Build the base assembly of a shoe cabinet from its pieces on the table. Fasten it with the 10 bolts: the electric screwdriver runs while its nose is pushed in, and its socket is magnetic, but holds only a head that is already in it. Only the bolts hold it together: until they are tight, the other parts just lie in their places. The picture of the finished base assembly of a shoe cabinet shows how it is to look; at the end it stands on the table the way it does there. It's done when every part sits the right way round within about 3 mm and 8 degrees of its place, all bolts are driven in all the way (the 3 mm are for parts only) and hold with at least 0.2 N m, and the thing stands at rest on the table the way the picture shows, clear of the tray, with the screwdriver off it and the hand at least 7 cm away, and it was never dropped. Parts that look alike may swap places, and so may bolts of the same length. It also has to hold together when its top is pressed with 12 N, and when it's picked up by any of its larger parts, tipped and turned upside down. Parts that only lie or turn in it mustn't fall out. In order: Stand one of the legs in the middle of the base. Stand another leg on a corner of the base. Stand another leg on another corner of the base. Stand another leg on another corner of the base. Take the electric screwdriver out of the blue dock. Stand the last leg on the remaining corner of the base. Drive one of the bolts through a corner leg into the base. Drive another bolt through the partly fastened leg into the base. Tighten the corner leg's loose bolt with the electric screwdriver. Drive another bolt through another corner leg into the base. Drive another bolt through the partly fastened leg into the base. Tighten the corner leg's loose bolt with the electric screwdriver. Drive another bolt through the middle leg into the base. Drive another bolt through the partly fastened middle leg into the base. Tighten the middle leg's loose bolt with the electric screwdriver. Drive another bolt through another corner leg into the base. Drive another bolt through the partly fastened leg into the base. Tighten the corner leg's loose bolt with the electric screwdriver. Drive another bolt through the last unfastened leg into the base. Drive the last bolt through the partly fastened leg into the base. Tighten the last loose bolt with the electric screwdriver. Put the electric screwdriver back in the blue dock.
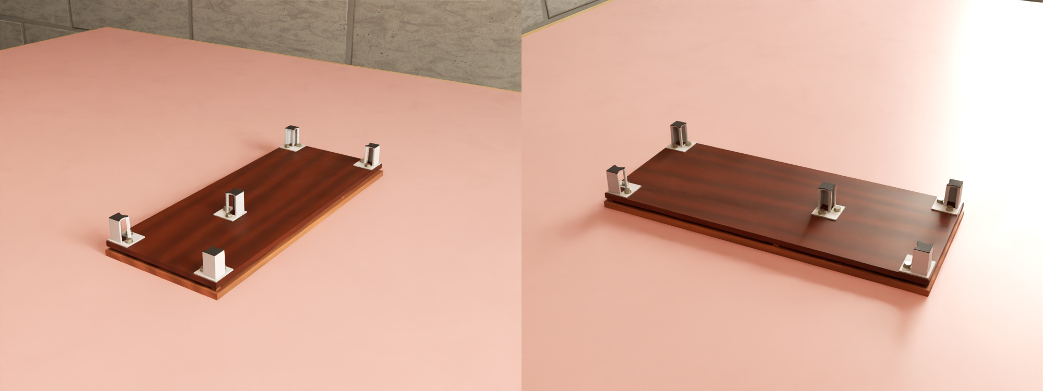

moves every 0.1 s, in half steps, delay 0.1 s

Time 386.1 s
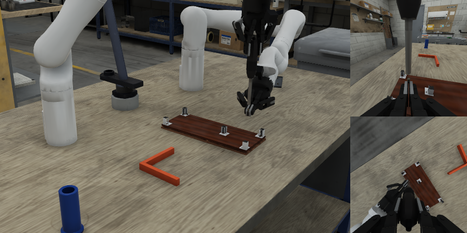C522 R560576555501600497406500467028e482488553 L560621558458527413409496542002e625580697

hold
hold
hold
hold
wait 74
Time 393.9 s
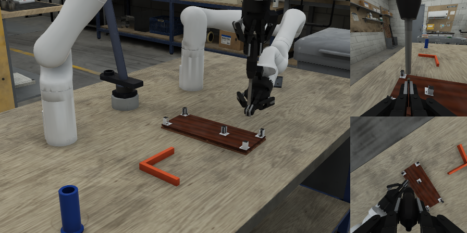C522 R560576555501600497406500467028e482488553 L560621558458527413409496542002e625580697

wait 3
R500502500
R500510500
R498514501
R498514501
R500510500
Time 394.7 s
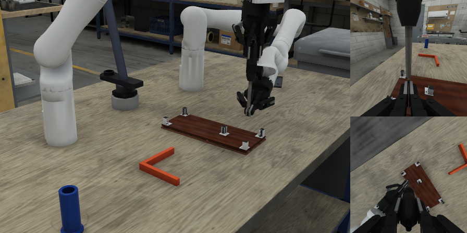C522 R560579555501600497406500467028e482488553 L560621558458527413409496542002e625580697

R500506500
hold
R499500498
R502500499
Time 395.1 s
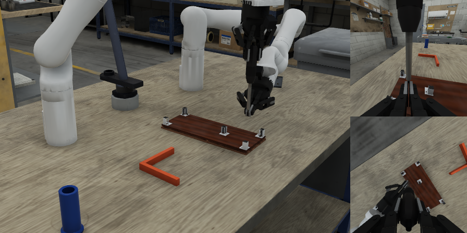C522 R560580555501600497406500467028e482488553 L560621558458528413409496542002e625579696

hold
R503500500
R500500503
hold
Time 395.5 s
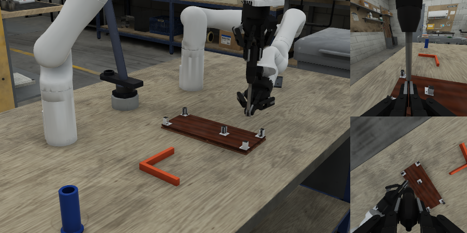C522 R560580555501600497406500467028e482489553 L560622558458528413409496542002e625579696

R497500503
R497500500
R499500496
R502500496
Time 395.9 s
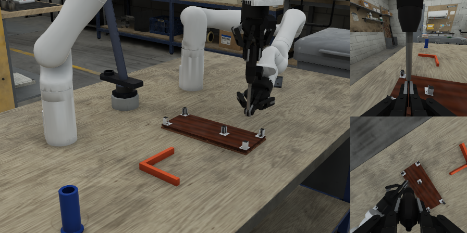C522 R559580555501600497406500467028e482488553 L560622558458528413409496542002e625580696

R503500497
R503500500
R501502502 L500498500
R498502501
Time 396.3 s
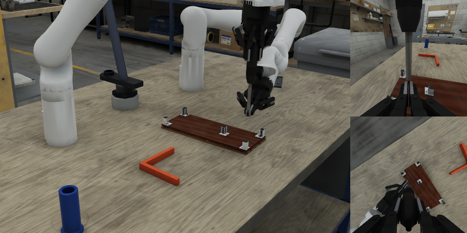C522 R560580555501600497406500467028e483489553 L560622558458528413409496542002e625579696

hold
hold
hold
hold
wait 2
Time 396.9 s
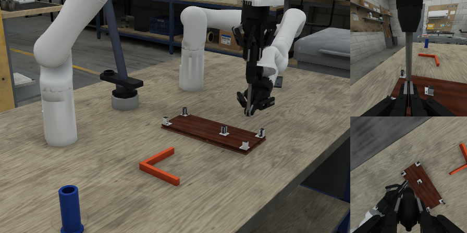C522 R560580555501600497406500467028e482488553 L560622558458528413409496542002e625579696

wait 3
R500500500
R500498500
R500498500500496500500
R500498500500482500500
R501500502500470500500
R500500500500464500500
R500500500500464500500
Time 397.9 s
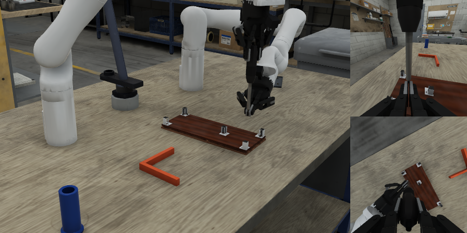C522 R560579555501600497412500453028e482488552 L560621558458528413409496542002e625579696

R500500500502464499500
R500500500501464502500
R500502500500474500500
hold
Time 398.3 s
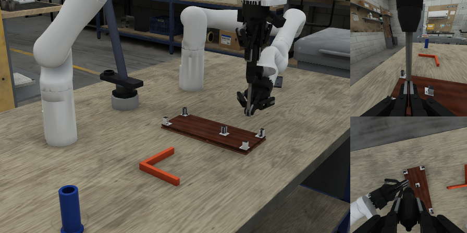C522 R560580554502600497427499431028e482488550 L560621558458528413409496542002e625579696

R500502500
R500502500501500502500
hold
hold
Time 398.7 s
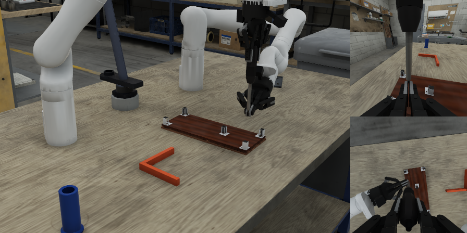C522 R560580554502600497429500430028e482488550 L560622558458528413409496542002e625579696

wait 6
R500500500
R500498500
R500498500500490500500
R500498500500474500500
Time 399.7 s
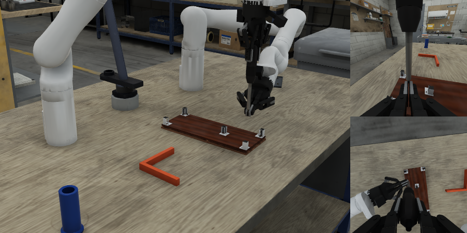C522 R560579554502600497431499428028e482488550 L560621558458528413409496542002e625579696

R500500500500466500500
R500500500502464499500
R500500500502464499500
R500498500500464500500
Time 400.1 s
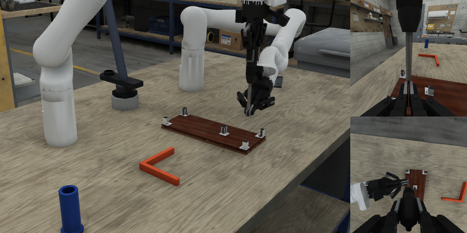C522 R560580554503600498452500412028e481488548 L560621558458527413409496542002e625580697

R501500502501464502500
R500500500500466500500
R500498500502466499500
R500498500502478499500
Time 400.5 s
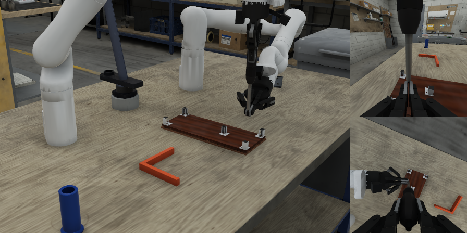C522 R560580554503600499476500403028e482488546 L560621558458527413409496542002e625580697

R500500500
hold
R501500502500500500500
hold
hold
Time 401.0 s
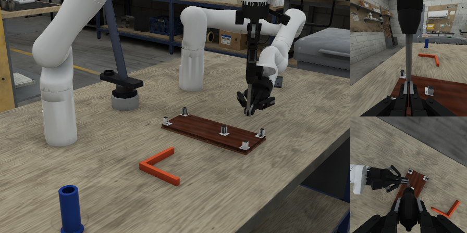C522 R560580554503600499479500402028e482488546 L560621558458528413409496542002e625579696

hold
hold
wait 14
L500500500500500500514
L500500500500500500504
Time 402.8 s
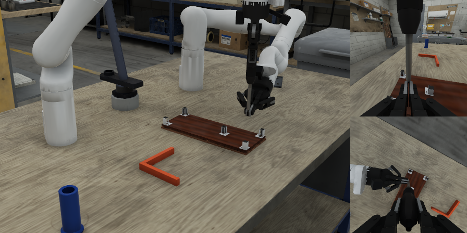C522 R560580554503600499479500402028e482488546 L560621558458528413409496542002e625579697

hold
hold
hold
hold
hold
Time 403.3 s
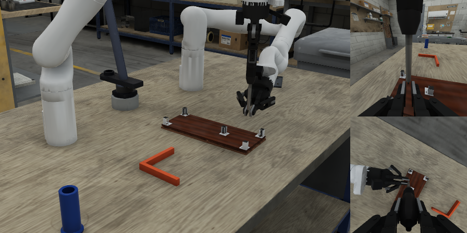C522 R560580554504600499479500402028e482488546 L560621558458528413409496542010e625579697

L503500503
L505500509
R502500499 L509498521501500502500
R507508497 L512496537506496508500
R518522493 L518494555517492517500
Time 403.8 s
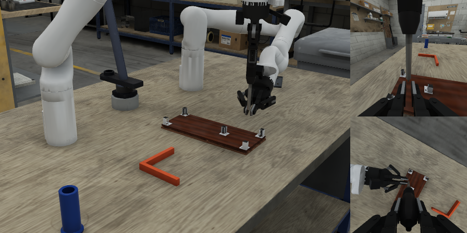C522 R560580554504600499479500402028e483489546 L561621561458528413409495542010e624580703

R525536493 L524494571527488530500
R529546492 L528494583537480539500
R529546492 L526494589545474549500
R522540492 L526494589550470552500
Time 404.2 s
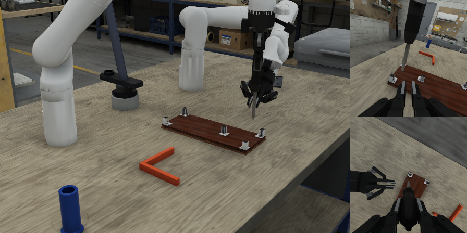C522 R566589552503600499479500402028e489494545 L566619576461537416410466527010e619563718

R512530496 L527496591551466554500
R506520498 L529494593550462552500e443384554
R502514499 L530496594549460551500
R499510498 L531498596552456551500
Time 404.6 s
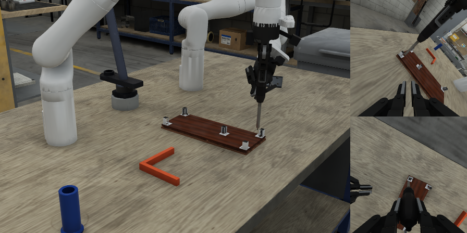C522 R568595552504600499479500402028e491496545 L573618594465552422429431486010e607539729

R500506500 L531500596550452549500
L529502593546450545500
R500500500 L530504594545448543500
R500500500 L528504595546444540500
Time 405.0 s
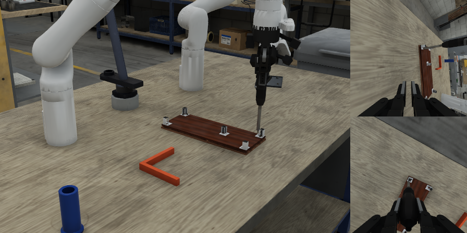C522 R568596551504600499479500402028e491496545 L580618614471567431469425441010e591515732

L530504594546442538500
L527506594543440534500
L530508594542438533500
L528510595541436531500
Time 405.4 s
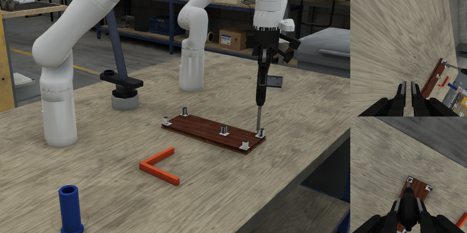C522 R568596551504600499479500402028e492496545 L587620634478580443520447418010e576495723

L529512593540434527500
L529512590536434522500
L529510587534436519500e472462446
L528510585534438516500
